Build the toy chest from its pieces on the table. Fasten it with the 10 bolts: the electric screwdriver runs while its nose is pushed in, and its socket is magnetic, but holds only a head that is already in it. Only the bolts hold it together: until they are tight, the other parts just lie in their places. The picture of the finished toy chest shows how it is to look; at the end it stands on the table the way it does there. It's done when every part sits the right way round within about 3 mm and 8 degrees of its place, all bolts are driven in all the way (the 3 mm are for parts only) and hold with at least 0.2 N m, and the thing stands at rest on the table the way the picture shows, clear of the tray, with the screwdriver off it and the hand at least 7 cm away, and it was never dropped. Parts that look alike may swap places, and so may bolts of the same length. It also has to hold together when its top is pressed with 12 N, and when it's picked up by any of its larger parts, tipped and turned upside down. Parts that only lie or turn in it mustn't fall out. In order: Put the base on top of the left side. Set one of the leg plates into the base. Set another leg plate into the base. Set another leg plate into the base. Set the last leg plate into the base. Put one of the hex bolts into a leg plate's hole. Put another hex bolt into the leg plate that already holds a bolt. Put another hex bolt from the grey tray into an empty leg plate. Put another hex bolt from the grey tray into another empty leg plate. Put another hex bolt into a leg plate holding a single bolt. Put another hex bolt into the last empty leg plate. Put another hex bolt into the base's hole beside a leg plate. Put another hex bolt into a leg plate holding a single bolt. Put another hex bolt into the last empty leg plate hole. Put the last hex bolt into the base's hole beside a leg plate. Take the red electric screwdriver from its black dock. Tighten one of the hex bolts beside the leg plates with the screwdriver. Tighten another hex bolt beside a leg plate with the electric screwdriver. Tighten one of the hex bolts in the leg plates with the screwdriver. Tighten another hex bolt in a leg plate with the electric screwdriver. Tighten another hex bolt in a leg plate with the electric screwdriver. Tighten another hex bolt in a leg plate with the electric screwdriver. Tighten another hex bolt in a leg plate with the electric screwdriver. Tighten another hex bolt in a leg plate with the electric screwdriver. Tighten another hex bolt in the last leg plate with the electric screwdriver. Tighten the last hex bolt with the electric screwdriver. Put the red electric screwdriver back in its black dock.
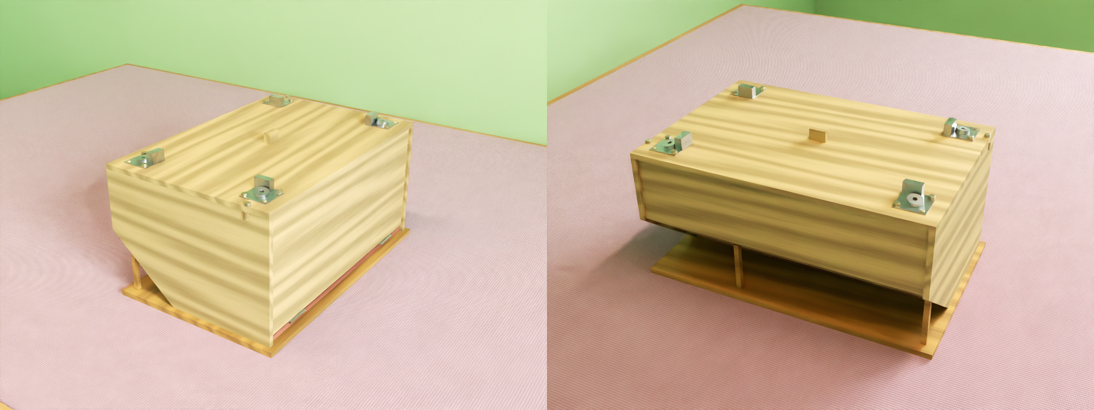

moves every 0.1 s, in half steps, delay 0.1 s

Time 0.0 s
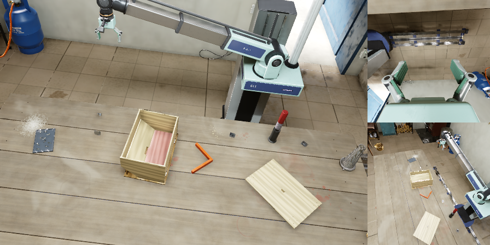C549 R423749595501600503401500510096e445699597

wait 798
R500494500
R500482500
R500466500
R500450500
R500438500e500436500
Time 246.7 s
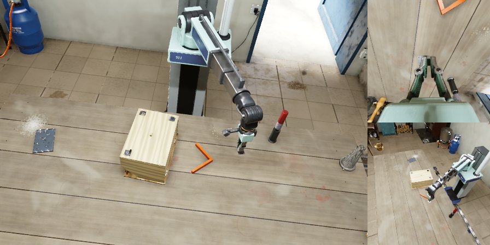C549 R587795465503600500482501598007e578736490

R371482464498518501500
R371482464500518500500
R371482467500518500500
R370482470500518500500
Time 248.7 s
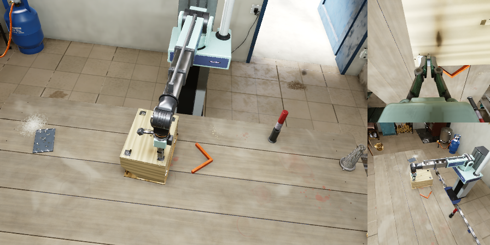C549 R497792449502600499520501598007e502734476

hold
R500502500
hold
hold
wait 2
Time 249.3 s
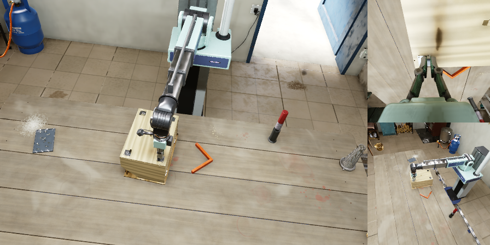C549 R497793449502600499520501598007e502735476

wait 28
R498504501
R497506500
R497508500
R499506498
R500506500
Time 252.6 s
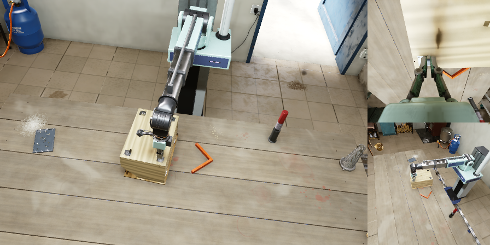C549 R496794449502600499520501598007e502735476

R500504500
R500506500
hold
hold
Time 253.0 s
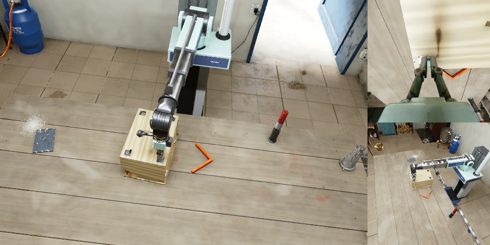C549 R496795449502600499520501598007e501736476

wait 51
R500504500500500500515
hold
hold
hold
R500502500
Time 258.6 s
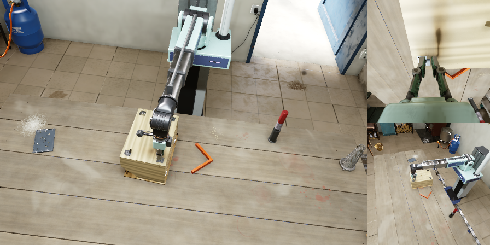C549 R496795449502600499520501598025e501736476

hold
R500498500
R500480500
R500460500
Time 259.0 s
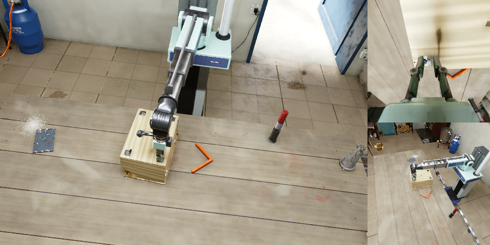C549 R496795449502600499520501598022e501736476

R500440500
R499436498
R499454498
R499476498
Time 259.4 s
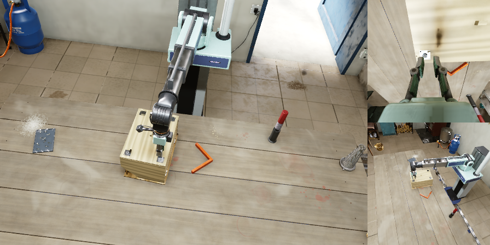C549 R496786449502600499520501598022e501729476

hold
hold
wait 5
B500498500
B500493500
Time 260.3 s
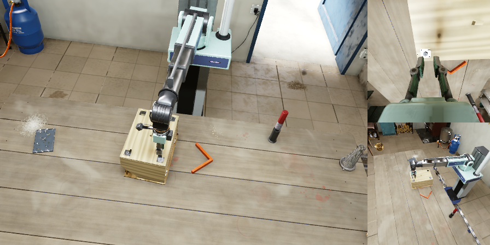C549 R496784449502600499520501598022e501727475

B500485500
B500477500
B500470500
B500464499
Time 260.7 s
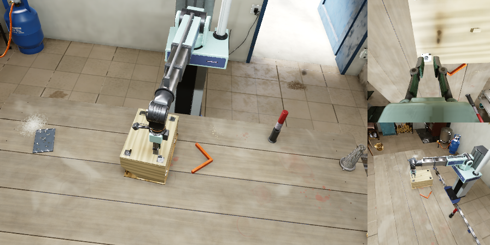C549 R491784449502600499520501598022e496727476

B500457499
B500451500
B500445500
B501440500
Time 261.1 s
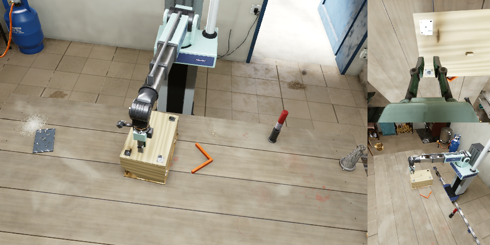C549 R473784451502600499520501598022e478727477

B501436499
B500433499
B500430499
B500427500
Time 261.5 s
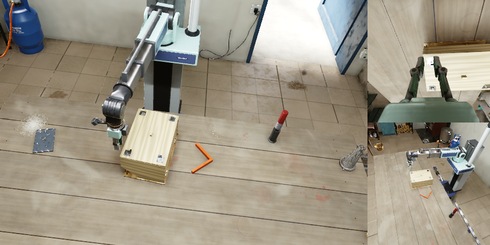C549 R446784453502600499521501598022e452727480

B500426500
B501425499
B501425499
B500426499
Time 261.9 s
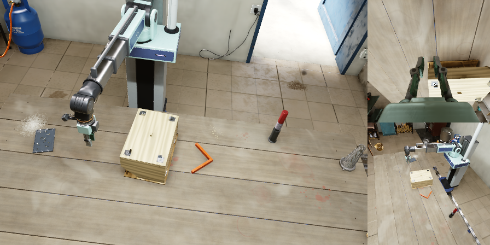C549 R415784456502600499521501598022e421727482

B500427500
B501430500
B501433499
B500437499
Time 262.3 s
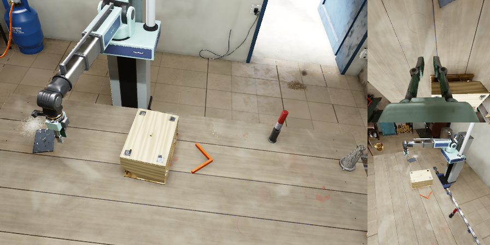C549 R385784458502600499521501598022e390727485

B500441499
B501446500
B501452500
B500458500
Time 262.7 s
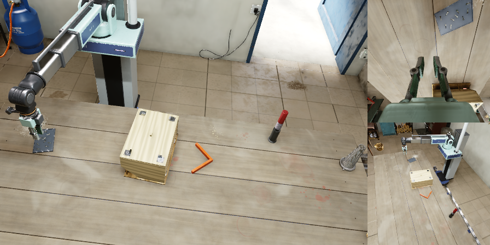C549 R359784461502600499521501598022e365727487

B500464499
B500471499
B500479500
B501486500
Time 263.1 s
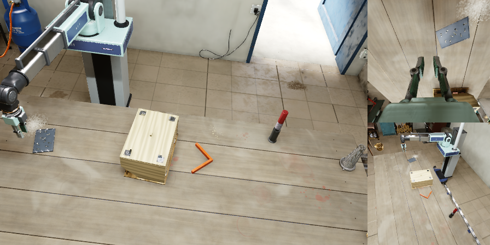C549 R343784462502600499521501598022e349727489

hold
hold
hold
hold
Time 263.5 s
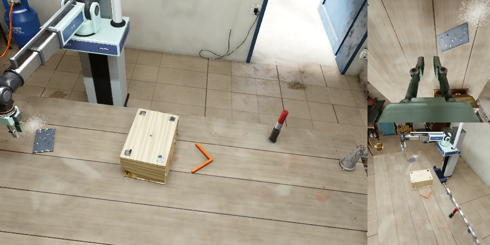C549 R340784462502600499521501598022e345727489

hold
hold
hold
hold
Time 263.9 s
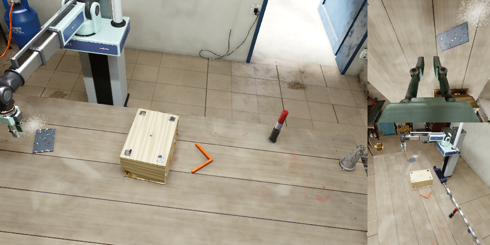C549 R340784462502600499521501598022e345727489

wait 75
R504506509500498493500
R510516520500498486497
R517540537497494468500
R522566548496492449494
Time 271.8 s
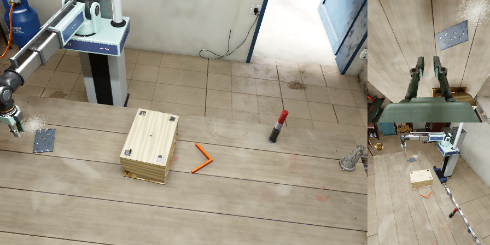C549 R341786464507600499520500598022e344727490

R525586556495488435500
R525596556495488427496
R526596553495486425500
R523594550494486423500
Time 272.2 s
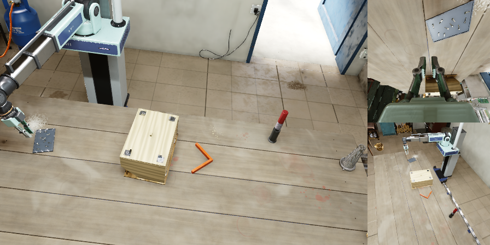C549 R346800473542591497513497599012e332741499

R521596544494486423500
R518598539493488424500
R514596530494488433500
R509588523495490442503
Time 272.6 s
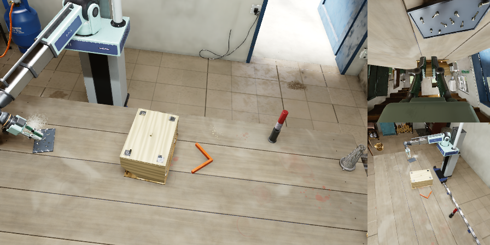C549 R351818481580560499503497600012e315775505

R504570512498492462503
R502554506499496478503
R498536501500498493497
R498524501
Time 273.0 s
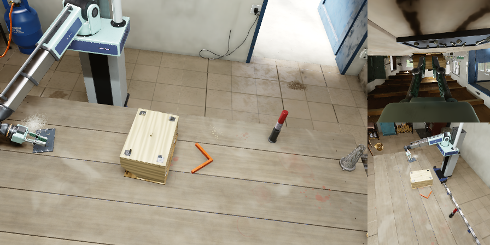C549 R351827483589545501500499600016e310790505

R500516500
R500510500
R500506500
hold
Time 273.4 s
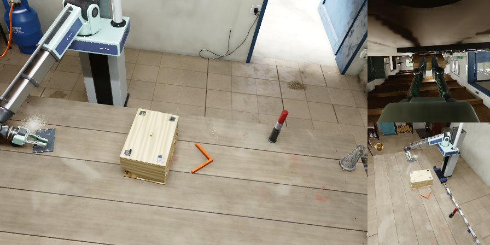C549 R351830483589545501499499600012e310793504

hold
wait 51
R500504500
R499508498501498502500
R499512498
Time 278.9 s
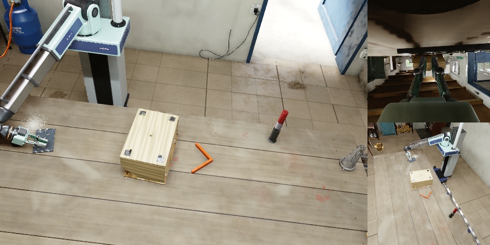C549 R351830483589545501499499600012e310793504

R499512498
R500510500
R500508500
hold
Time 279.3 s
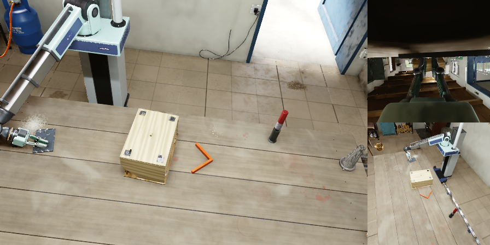C549 R351833483589546502498498600012e310795503

hold
R500502500500500500488
hold
hold
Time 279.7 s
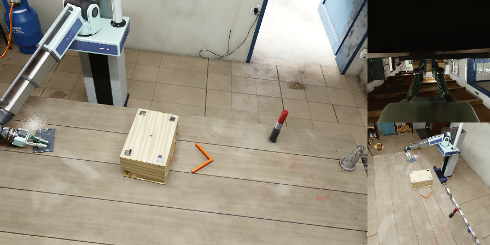C549 R351833483589546502498498600012e310795503

hold
hold
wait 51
R500492500
R502474499500498500500
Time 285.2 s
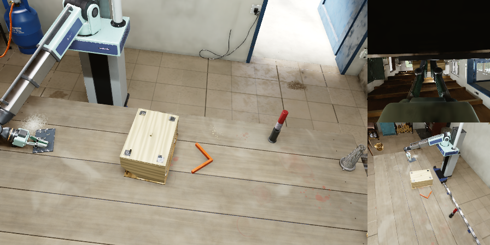C549 R351833483589546502498498600006e310796503

R513448498493492505500
R535422494484480512500
R562410490472468520500
R584410484464460526500
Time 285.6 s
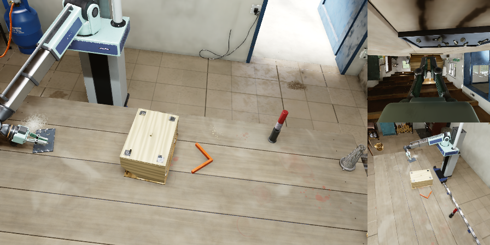C549 R354824482587549506492503600006e312788502

R599420481459454529500
R608432479458452530500
R611440480458450530500
R613446479458450530500
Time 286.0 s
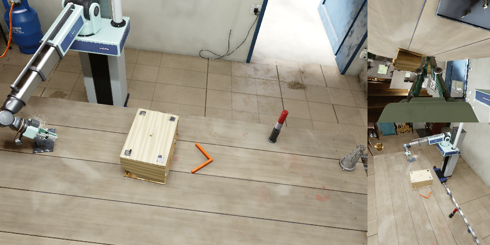C549 R373809479572568515460523589006e338764495

R615448479457452529500
R620452478457452529500
R621454477457452529500
R620456476458452530500
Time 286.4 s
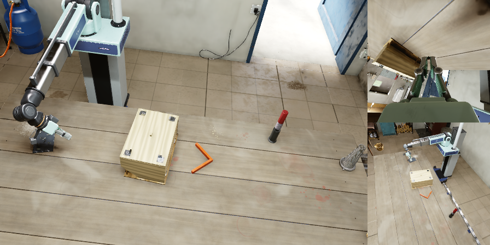C549 R393801475554583514432533566006e364749493

R620458476456452531500
R625460475456452531500
R625464475456450531500
R625466472458450530500
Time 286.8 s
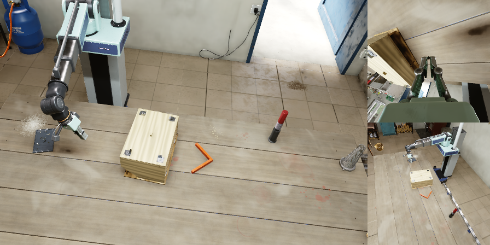C549 R411795471536593506413531539006e384741494

R624468468458450530500
R627472468458452530500
R630478469458452530500
R629484471458452530500
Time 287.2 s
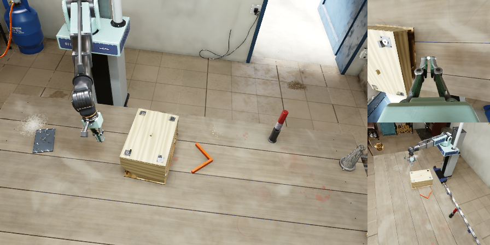C549 R432790466519598491402519505006e411734497

R622490474460456526500
R610498478468466520500
R586508486479478512500
R557516491490488507500
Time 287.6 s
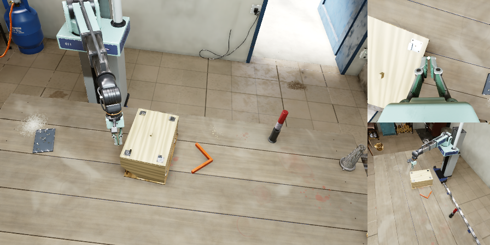C549 R454789461508596472403501478006e438733502

R529522496
R512520499
R503516500
R500512500
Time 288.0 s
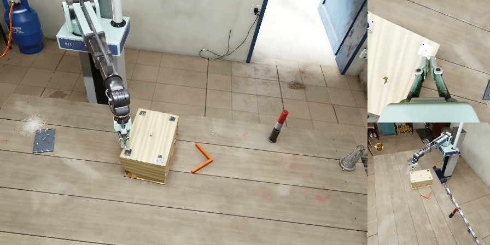C549 R458792461507595471403500475006e441736502

R500508500
hold
hold
hold
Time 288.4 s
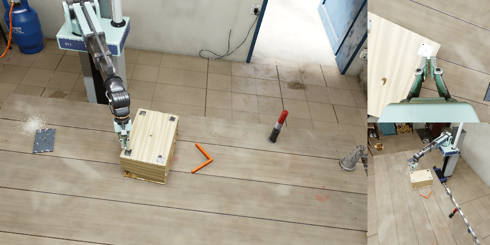C549 R458793461507595471403500475006e441737501

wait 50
R501502502
R501506502
R501508502
R501508502
hold
R500502500
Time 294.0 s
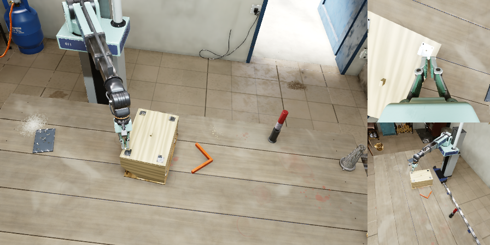C549 R458795461507595471403500475006e442738502

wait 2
R500502500
hold
R500504500
R500504500
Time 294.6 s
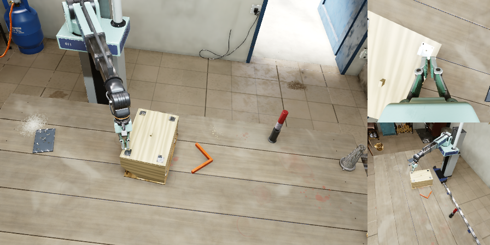C549 R458795461507595471403500475006e442739502

R500504500
hold
hold
hold
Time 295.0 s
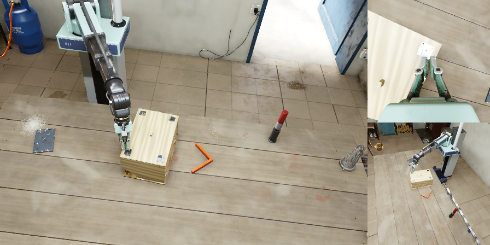C549 R458796461507595471403500475006e442739502

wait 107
R500500500500500500515
R500500500500500500511
hold
hold
hold
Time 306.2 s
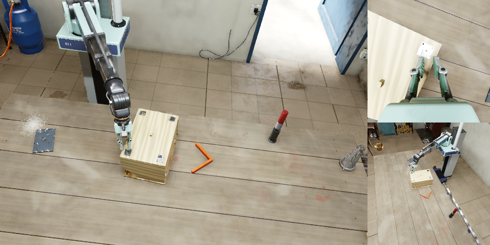C549 R458796461507595471403500475021e442739502

hold
hold
hold
R498498501
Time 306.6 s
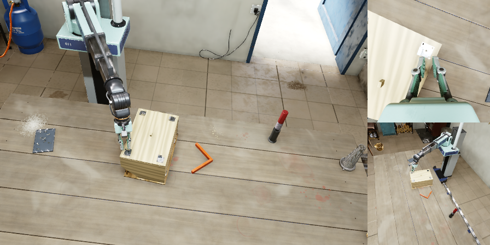C549 R458796461507595471403500475017e442739502

R497480502
R487464507501498502500
R455460520507488513503
R421472534513478522497
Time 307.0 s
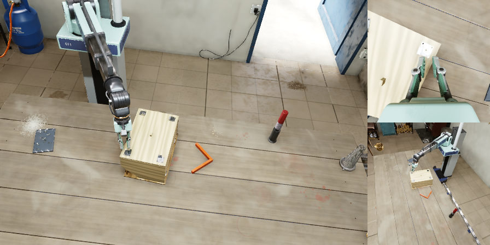C549 R457793461507595471403500475017e441737502

R394492544519468533500
R382506548523462540493
R377516548524460544500
R374520548525458546500
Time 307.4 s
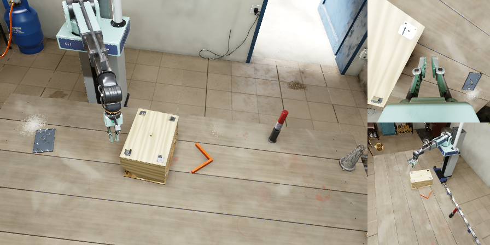C549 R442790468496598480409488460013e433733504

R371522550527458547500
R371524550527456547500
R371530550527456547503
R373532549527456547500
